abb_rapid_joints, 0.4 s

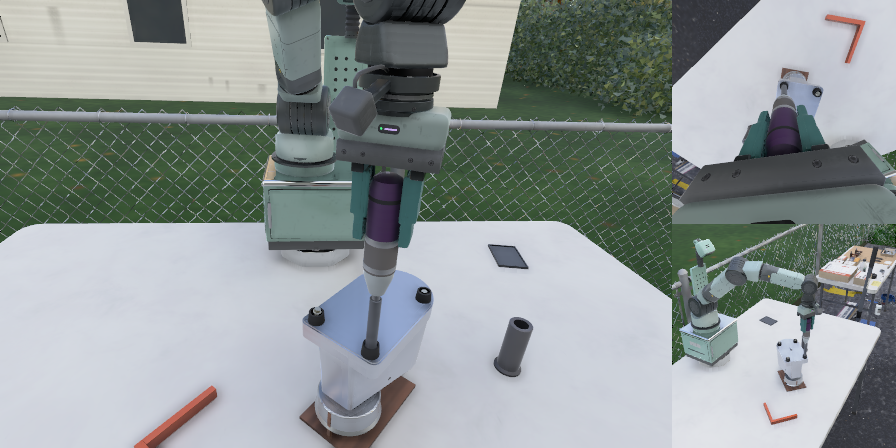R joints 10 43 33 65 -22 78 -136, 579 44 370, 0 0 -100, -40 -92 0, 37. Camera 923 -43 551, -89 10 -45, 9 100 4
MoveAbsJ [9.9,42.7,32.8,65.3,-22.0,77.8,-136.1], vmax, fine, tool0;
g_MoveTo 36.8;

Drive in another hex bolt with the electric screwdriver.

MoveAbsJ [9.9,42.7,32.8,65.9,-22.1,77.0,-136.0], vmax, fine, tool0;
g_MoveTo 26.7;
